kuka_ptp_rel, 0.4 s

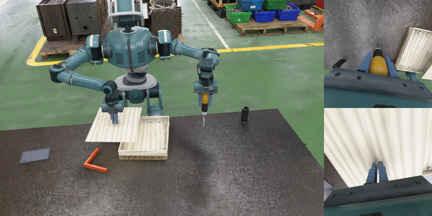R joints 89 31 -98 100 -93 82 -102, 448 -99 137, 0 0 -100, 14 99 0, 7. L joints 87 49 -68 71 -98 107 10, 546 367 269, 0 -1 -100, -18 -98 1, 36. Torso joints 381. Base. Camera 1719 103 1035, -84 4 -55, 7 100 -4

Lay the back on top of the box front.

R: PTP_REL {A1 -0.03, A2 -0.05, A3 -0.01, A4 -0.13, A5 0.02, A6 -0.01, A7 -0.09}
R: GRIP(0.0)
L: PTP_REL {A1 0.00, A2 -0.10, A3 -0.03, A4 -0.18, A5 -0.04, A6 -0.03, A7 -0.09}
L: GRIP(0.2)
SET_base({forward -1.1, left -23.2, turn_left -0.01})
